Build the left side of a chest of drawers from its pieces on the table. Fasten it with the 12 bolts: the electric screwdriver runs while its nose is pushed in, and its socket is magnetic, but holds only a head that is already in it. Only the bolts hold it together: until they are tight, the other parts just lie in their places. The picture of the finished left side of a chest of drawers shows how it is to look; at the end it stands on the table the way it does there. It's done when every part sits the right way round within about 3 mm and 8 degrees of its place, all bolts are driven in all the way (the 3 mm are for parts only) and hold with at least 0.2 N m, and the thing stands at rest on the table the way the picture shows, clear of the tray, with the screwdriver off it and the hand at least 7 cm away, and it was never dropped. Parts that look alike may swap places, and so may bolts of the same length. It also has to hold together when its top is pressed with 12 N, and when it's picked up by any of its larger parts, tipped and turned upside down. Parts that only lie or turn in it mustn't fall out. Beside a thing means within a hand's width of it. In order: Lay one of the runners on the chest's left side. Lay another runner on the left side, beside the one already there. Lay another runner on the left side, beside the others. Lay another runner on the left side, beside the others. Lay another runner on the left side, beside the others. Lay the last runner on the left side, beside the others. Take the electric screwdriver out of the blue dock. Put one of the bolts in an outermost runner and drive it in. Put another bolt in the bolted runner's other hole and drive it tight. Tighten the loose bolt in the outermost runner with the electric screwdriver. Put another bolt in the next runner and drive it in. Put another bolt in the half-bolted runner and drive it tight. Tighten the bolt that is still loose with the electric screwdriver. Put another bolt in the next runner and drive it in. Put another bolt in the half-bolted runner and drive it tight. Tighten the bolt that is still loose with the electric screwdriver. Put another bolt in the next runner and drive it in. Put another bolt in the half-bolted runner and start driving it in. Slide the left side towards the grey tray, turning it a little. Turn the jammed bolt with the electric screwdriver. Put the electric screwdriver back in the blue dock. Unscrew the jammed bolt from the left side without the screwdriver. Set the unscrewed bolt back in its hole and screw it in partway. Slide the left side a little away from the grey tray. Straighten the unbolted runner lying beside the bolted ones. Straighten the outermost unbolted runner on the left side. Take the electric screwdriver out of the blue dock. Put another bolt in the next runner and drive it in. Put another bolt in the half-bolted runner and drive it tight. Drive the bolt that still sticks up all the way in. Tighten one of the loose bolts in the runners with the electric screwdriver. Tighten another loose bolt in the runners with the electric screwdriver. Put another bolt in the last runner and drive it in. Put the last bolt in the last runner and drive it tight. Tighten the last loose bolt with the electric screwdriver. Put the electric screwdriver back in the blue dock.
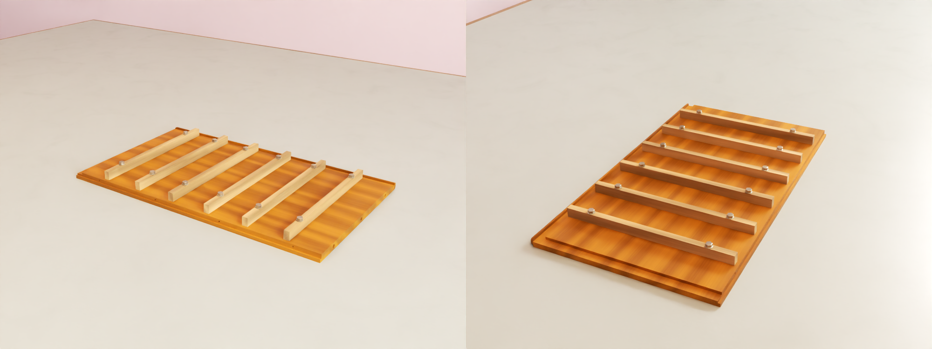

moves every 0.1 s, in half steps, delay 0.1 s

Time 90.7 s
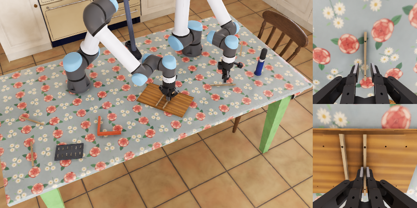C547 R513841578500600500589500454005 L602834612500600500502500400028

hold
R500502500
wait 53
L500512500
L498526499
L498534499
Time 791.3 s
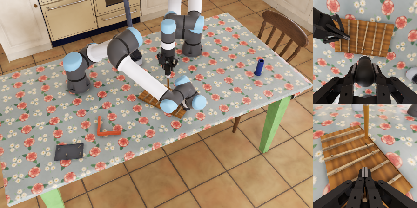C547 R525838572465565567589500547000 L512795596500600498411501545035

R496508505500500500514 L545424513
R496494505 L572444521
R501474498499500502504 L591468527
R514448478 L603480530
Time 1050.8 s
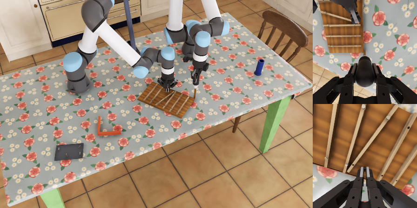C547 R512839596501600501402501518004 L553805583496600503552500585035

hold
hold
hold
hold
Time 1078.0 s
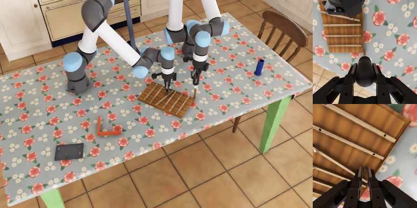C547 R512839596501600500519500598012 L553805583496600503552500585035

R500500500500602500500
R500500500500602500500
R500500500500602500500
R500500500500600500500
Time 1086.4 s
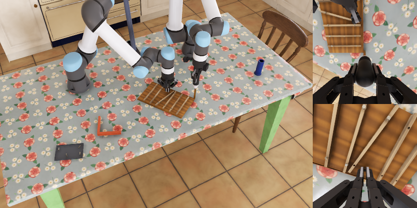C547 R512839596501600501402501518005 L553805583496600503552500585035

hold
hold
hold
hold
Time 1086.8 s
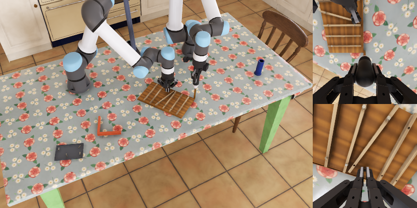C547 R512839596501600501402501518005 L553805583496600503552500585035

hold
hold
hold
hold
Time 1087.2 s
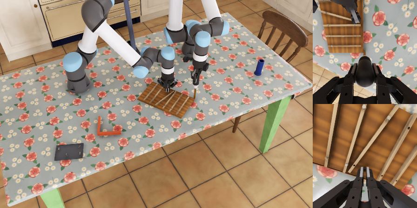C547 R512839596501600501402501518005 L553805583496600503552500585035

hold
hold
hold
hold
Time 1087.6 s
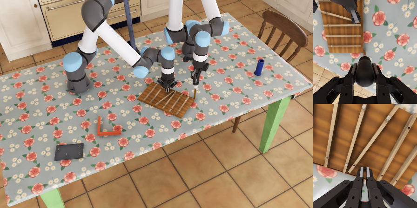C547 R512839596501600501402501518005 L553805583496600503552500585035

hold
hold
hold
hold
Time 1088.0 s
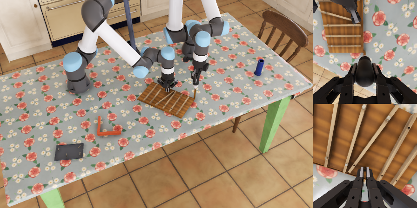C547 R512839596501600501402501518005 L553805583496600503552500585035

hold
hold
hold
R500500500500498500500
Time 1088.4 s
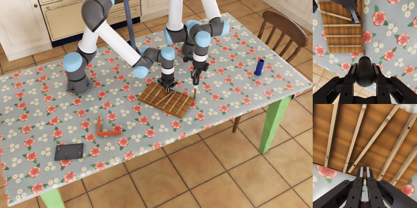C547 R512839596501600501402501518005 L553805583496600503552500585035

R500500500500494500500
R500500500500492500500
R500500500500492500500
R500500500500492500500
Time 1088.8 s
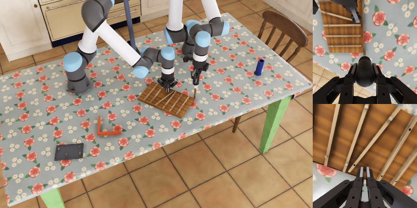C547 R512839596501600501401501514005 L553805583496600503552500585035

R500500500500492500500
R500500500500494500500
R500500500500494500500
R500500500500492500500
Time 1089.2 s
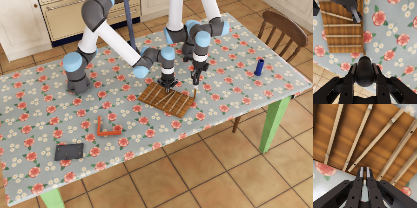C547 R512839596501600501400501509005 L553805583496600503552500585035

R500500500500492500500
R500500500500492500500
R500500500500492500500
R500500500500492500500
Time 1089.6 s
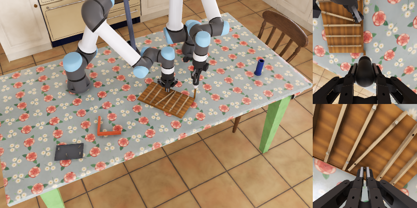C547 R512839596501600501400501503005 L553805583496600503552500585035

R500500500500492500500
R500500500500492500500
R500500500500494500500
R500500500500494500500
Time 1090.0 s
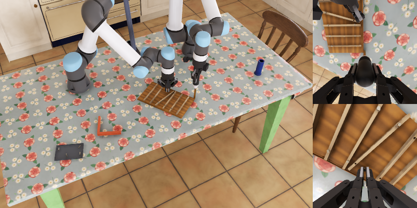C547 R512839596501600501400501497005 L553805583496600503552500585035

R500500500500492500500
R501500498500492500500
R501500498500492500500
R500500500500492500500
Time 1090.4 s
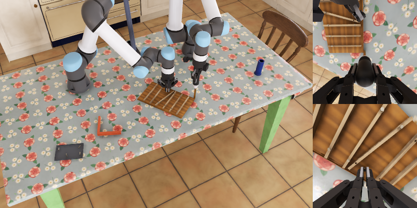C547 R512839596500600501400501492005 L553805583496600503552500585035

R500500500500494500500
R500500500500494500500
R500500500500492500500
R500500500500492500500
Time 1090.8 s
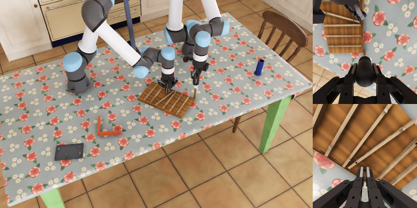C547 R512839596500600501401501487005 L553805583496600503552500585035

R500500500500494500500
R500500500500492500500
R500500500500492500500
R500500500500494500500
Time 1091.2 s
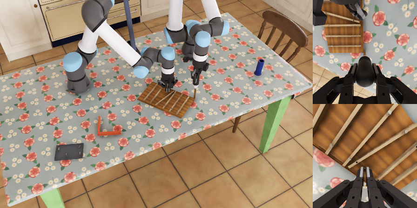C547 R512839596500600501402501481005 L553805583496600503552500585035

R500500500500494500500
R500500500500492500500
R500500500500492500500
hold
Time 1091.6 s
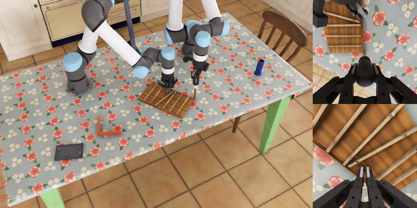C547 R512839596500600501403500476005 L553805583496600503552500585035

R500500500500498500500
hold
hold
hold
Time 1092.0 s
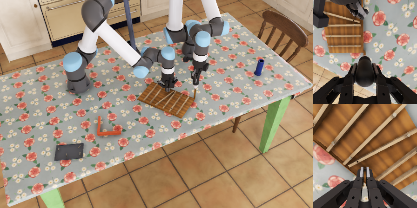C547 R512839596500600501403500474005 L553805583496600503552500585035

hold
hold
hold
hold
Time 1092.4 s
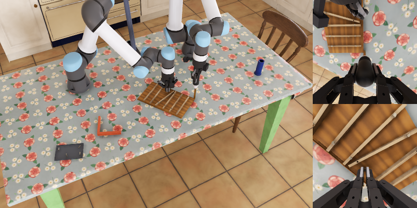C547 R512839596500600501403500474005 L553805583496600503552500585035

hold
hold
hold
hold
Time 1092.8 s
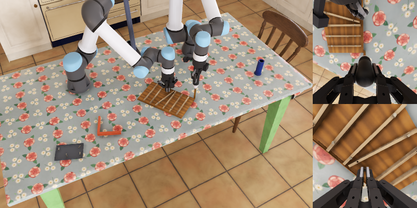C547 R512839596500600501403500474005 L553805583496600503552500585035

hold
hold
hold
hold
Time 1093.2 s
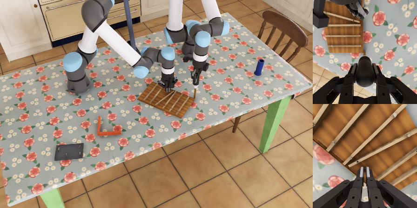C547 R512839596500600501403500474005 L553805583496600503552500585035

hold
hold
R500500500498498499500
R498500499498496499500
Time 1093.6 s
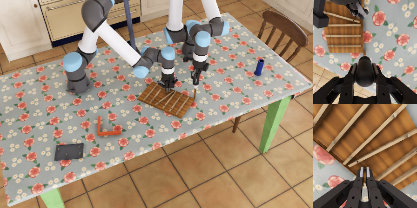C547 R512839596500600501403501474005 L553805583496600503552500585035

R498500499500494500500
R500500500500494500500
R500500500500494500500
R500500500500492500500
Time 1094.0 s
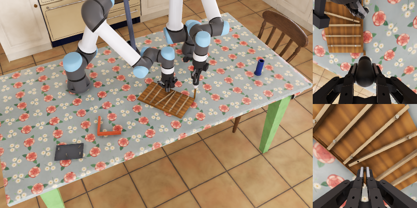C547 R512839596501600501405501470005 L553805583496600503552500585035

R500500500500492500500
R500500500500494500500
R501500498500494500500
R501500498500494500500
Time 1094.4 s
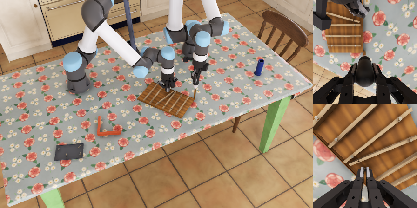C547 R512839596500600501406501465004 L553805583496600503552500585035

R501500498500494500500
R500500500500494500500
R500500500500494500500
R500500500500494500500
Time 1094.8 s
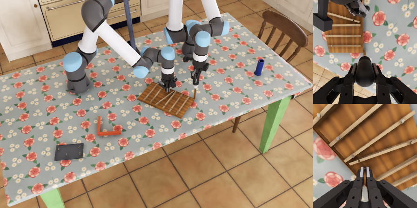C547 R512839596500600501408501460004 L553805583496600503552500585035

R500500500500494500500
R500500500500494500500
R500500500500494500500
R500500500500494500500
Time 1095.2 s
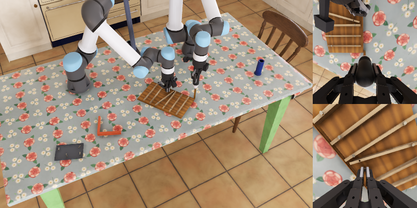C547 R512839596500600501410501456004 L553805583496600503552500585035

R500500500500494500500
R500500500500494500500
R500500500500492500500
R500500500500492500500
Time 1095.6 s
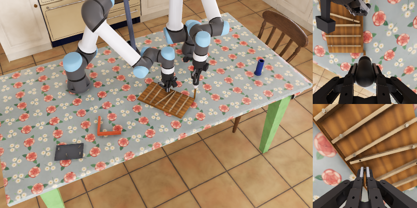C547 R512839596500600501412501452004 L553805583496600503552500585035

R500500500500494500500
R500500500500494500500
hold
R500500500500498500500
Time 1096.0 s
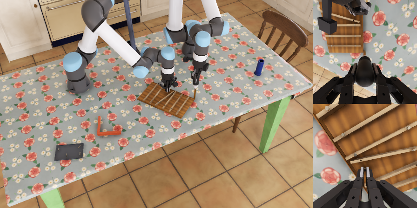C547 R512839596500600501415501448004 L553805583496600503552500585035

hold
hold
hold
hold
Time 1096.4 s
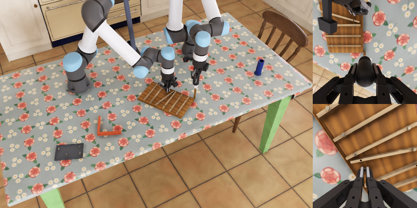C547 R512839596500600501415501447004 L553805583496600503552500585035

hold
hold
hold
hold
